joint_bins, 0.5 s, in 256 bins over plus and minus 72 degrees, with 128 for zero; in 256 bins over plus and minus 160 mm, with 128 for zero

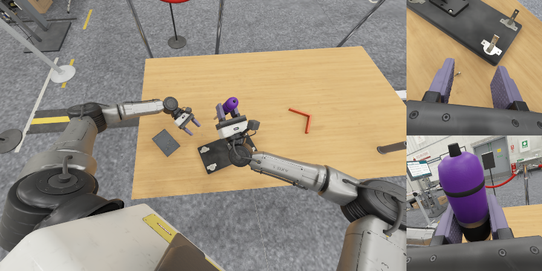R joints 78 18 -110 113 -53 -58 -52, 471 117 1107, 58 76 29, 80 -59 -8, 36. L joints 30 56 -59 93 127 -55 83, 427 238 846, -5 -88 -48, -100 7 -3, 53. Torso joints 386. Base. Head 34 68. Camera 206 31 1509, 30 20 -93, 56 -83 0

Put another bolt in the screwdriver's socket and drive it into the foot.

145 154 120 135 91 169 172 1 156 120 107 128 79 111 156 162 125 128 128 128 128 128
